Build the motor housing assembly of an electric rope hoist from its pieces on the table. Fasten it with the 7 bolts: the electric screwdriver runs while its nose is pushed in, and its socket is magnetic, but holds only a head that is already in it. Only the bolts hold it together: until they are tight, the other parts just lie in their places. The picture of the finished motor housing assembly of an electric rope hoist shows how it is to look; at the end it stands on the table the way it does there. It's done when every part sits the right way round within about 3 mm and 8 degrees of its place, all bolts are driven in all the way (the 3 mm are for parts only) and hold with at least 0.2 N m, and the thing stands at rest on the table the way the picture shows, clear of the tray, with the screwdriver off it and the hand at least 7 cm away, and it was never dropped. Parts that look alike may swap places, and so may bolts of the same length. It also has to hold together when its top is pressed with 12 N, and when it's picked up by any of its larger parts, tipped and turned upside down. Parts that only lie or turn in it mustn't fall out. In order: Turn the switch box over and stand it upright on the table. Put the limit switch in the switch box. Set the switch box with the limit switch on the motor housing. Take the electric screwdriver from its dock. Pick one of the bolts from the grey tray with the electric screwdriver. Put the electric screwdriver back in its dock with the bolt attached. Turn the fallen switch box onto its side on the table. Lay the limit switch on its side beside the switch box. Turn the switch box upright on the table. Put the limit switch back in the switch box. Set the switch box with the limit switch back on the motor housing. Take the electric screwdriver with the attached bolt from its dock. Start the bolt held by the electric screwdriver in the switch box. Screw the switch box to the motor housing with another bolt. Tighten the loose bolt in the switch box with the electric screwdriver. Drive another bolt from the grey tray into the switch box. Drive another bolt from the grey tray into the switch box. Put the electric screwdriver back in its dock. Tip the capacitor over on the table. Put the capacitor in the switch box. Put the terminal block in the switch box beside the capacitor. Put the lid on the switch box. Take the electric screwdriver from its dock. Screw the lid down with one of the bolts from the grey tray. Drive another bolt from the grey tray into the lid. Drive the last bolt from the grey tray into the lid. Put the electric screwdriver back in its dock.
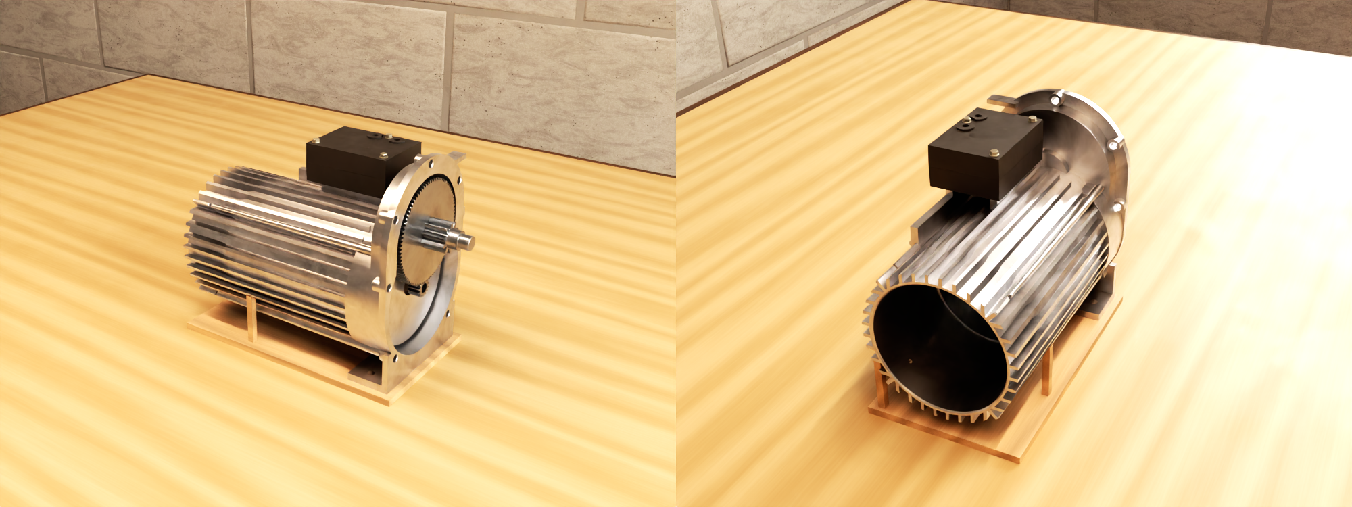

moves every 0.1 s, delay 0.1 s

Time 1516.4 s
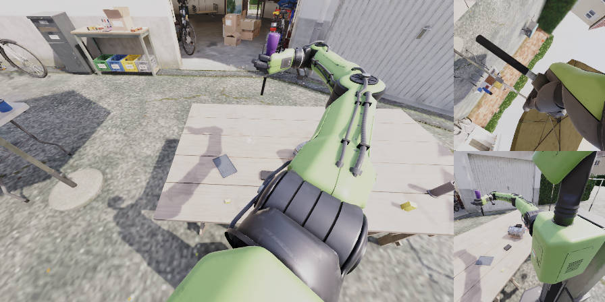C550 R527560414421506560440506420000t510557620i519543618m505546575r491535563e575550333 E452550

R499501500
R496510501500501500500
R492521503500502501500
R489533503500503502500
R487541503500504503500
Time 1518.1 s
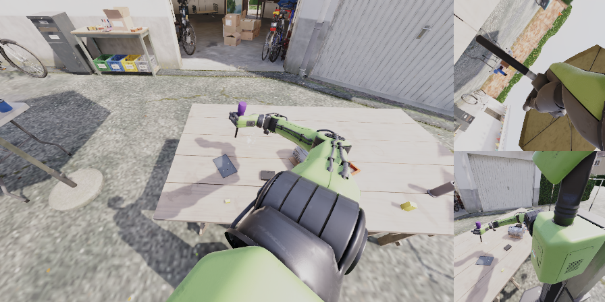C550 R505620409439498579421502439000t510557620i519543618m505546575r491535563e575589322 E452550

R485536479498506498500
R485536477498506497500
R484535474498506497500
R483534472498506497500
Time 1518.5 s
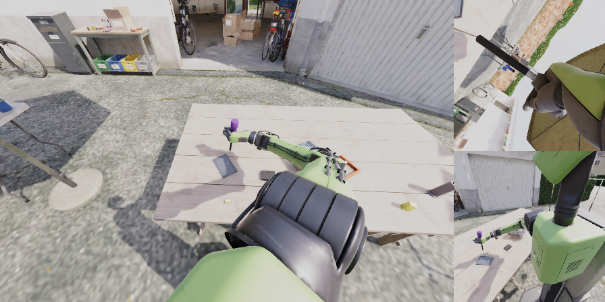C550 R499637400447500585415503447000t510557620i519543618m505546575r491535563e574601314 E452550

R483532470498506496500
R484528470497506496500
R488522475497505497500
R492514482498503497500
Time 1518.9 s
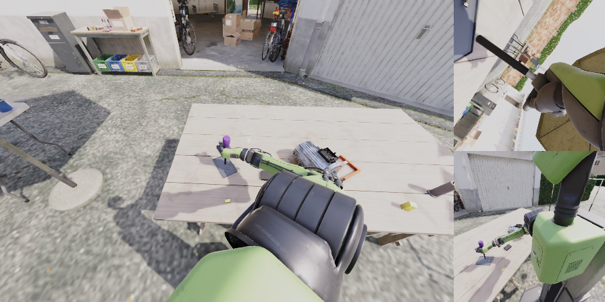C550 R492652388456504590410506456000t510557620i519543618m505546575r491535563e572612303 E452550

R496506490
hold
hold
hold
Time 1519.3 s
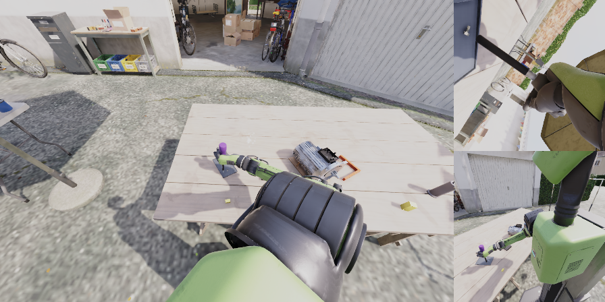C550 R489657383459506591409507459000t510557620i519543618m505546575r491535563e571615299 E452550

R500499499
R500498499
R500496499
R500495500499500500500
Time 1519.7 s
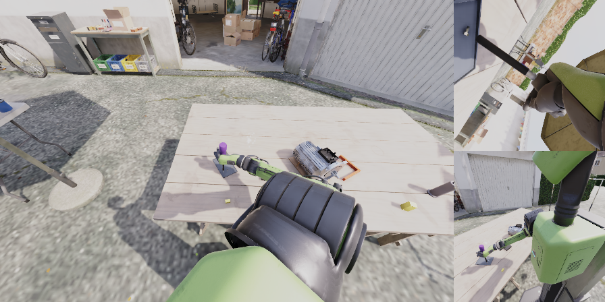C550 R490656383459506591409507458000t510557620i519543618m505546575r491535563e571614299 E452550

hold
hold
hold
hold
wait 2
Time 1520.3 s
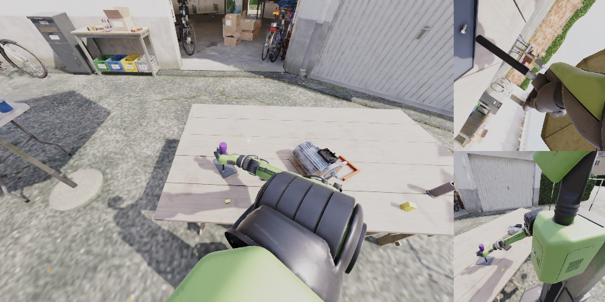C550 R490656383459507591409507459000t510557620i519543618m505546575r491535563e571614299 E452550

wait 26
R499503501499502500500
R497509502499504500500
R497508502500504500500
hold
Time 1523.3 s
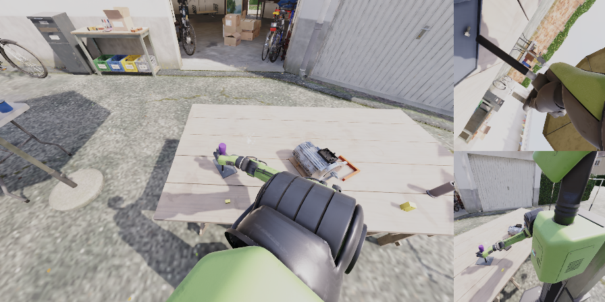C550 R489659384462507592408506462000t510557620i519543618m505546575r491535563e569616298 E452550

hold
hold
hold
hold
hold
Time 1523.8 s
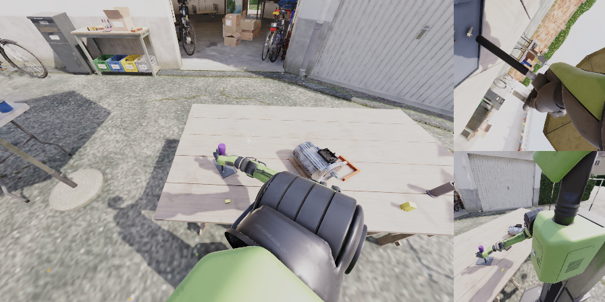C550 R489659384463506593407507463000t510557620i519543618m505546575r491535563e568617298 E452550

Rt511525486
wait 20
R500500501499501500500
R500500503499502500500
R499502503
R500504501499502500500
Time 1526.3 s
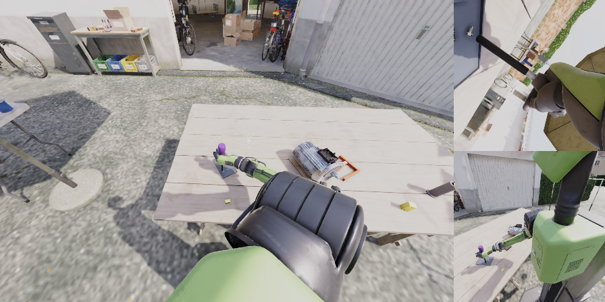C550 R489659385464507593407506464000t510557620i519543618m505546575r491535563e567618298 E452550

R500503500
hold
R500499499
hold
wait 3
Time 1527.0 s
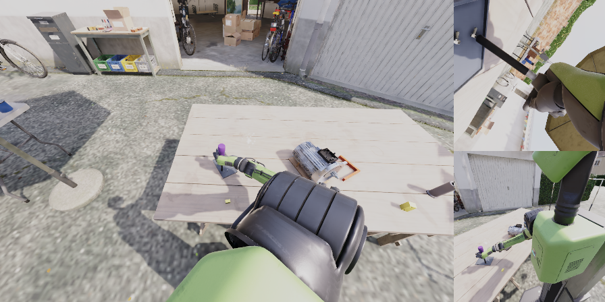C550 R489661386466507594406506465000t510557620i519543618m505546575r491535563e566619298 E452550

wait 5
R500500499500500499500
R501501499
R502500499
R502499499
R503499499499499500500
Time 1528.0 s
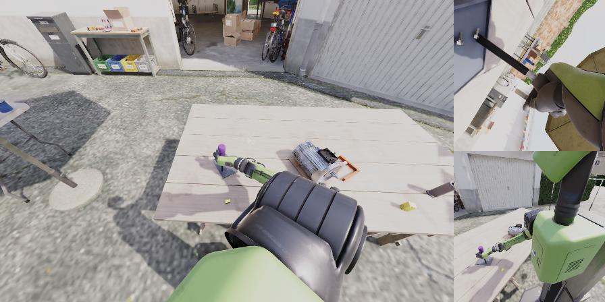C550 R489661386466507594407507465000t510557620i519543618m505546575r491535563e566619297 E452550

R503499499
R503499499500499500500
R503499499
R504499499
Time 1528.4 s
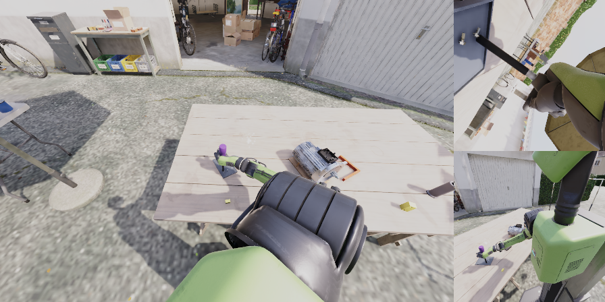C550 R490661385464507593407507464000t510557620i519543618m505546575r491535563e567618298 E452550

R504499498499499500500
R503499498
R503499498
R503499498500499500500
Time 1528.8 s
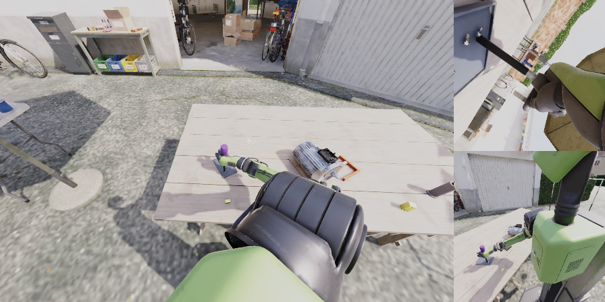C550 R492661385463507593408507463000t510557620i519543618m505546575r491535563e568617298 E452550

R502499497
R502500497499498499500
R502499497
R502499497499499500500
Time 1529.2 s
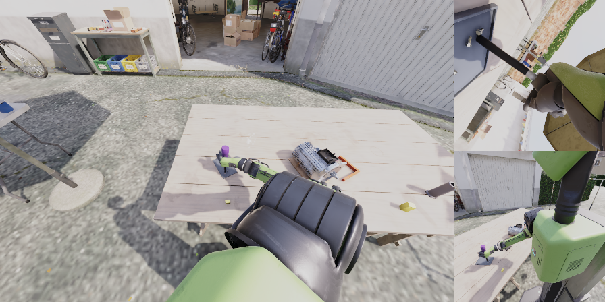C550 R493662384462507592408507461000t510557620i519543618m505546575r491535563e569617298 E452550

R502498496500499500500
R502499496500499500500
R501499496
R501499496499499500500
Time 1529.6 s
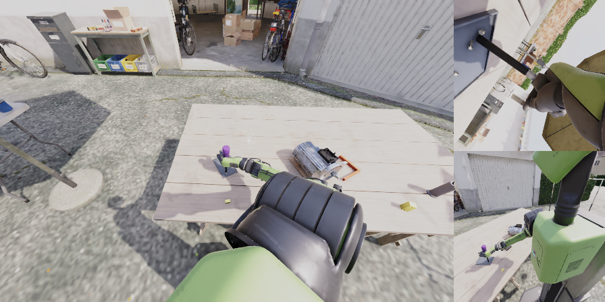C550 R493661383460507591409507459000t510557620i519543618m505546575r491535563e571615298 E452550

R501499496
hold
hold
R500499500
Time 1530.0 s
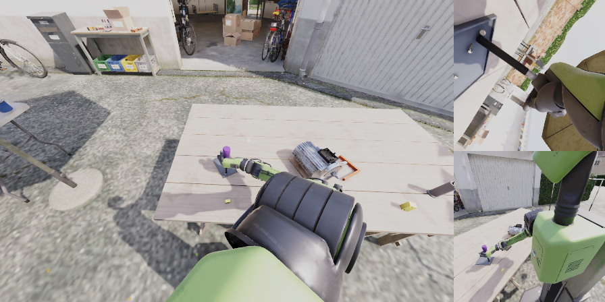C550 R494661381458507591409507458000t510557620i519543618m505546575r491535563e572615298 E452550

R500498501
R500496501
R499493499500499500500
R494494494
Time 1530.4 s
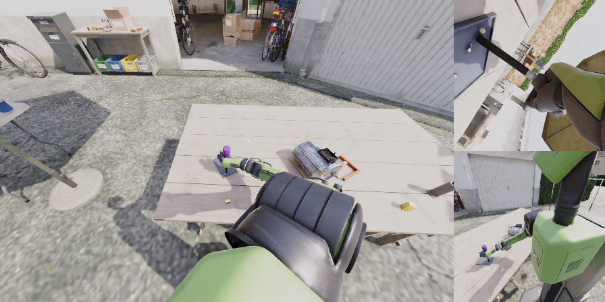C550 R494661382458507591410507458000t510557620i519543618m505546575r491535563e572615298 E452550

R490496491
R492497493
hold
hold
